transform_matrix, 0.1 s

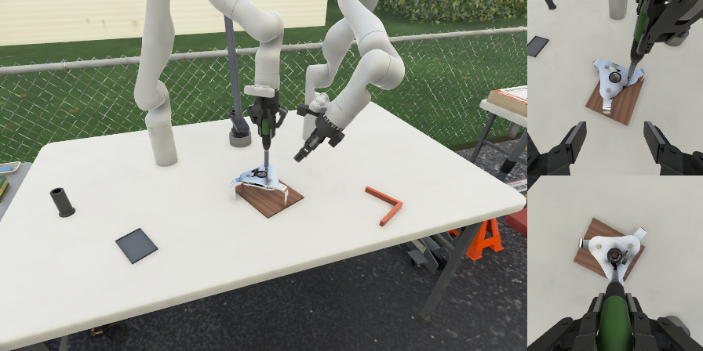R 348 12 226, 1 -1 -100, -64 -77 0, 30. L 488 85 214, -38 -39 -84, -71 70 0, 76. Camera 1204 -267 679, -78 24 -58, 30 95 0
right matrix: 0.767 -0.641 0.009 0.348 -0.641 -0.767 -0.011 0.012 0.013 0.003 -1.000 0.226; gripper: 0.030
left matrix: -0.591 -0.710 -0.384 0.488 -0.594 0.705 -0.388 0.085 0.546 -0.002 -0.838 0.214; gripper: 0.076

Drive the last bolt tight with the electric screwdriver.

right matrix: 0.767 -0.642 0.011 0.348 -0.642 -0.767 -0.003 0.012 0.011 -0.005 -1.000 0.219; gripper: 0.013
